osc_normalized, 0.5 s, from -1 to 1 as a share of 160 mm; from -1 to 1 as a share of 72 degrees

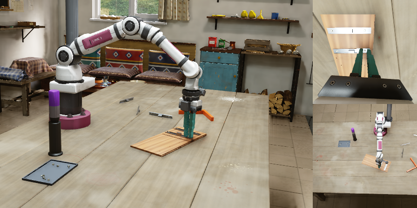R 509 -6 786, 0 0 -100, 90 -43 0, 12. Camera 752 -1339 1242, -26 93 -25, 96 28 4

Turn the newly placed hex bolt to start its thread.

[-0.006, 0.001, -0.002, -0.003, 0.001, 0.835, 0.71]
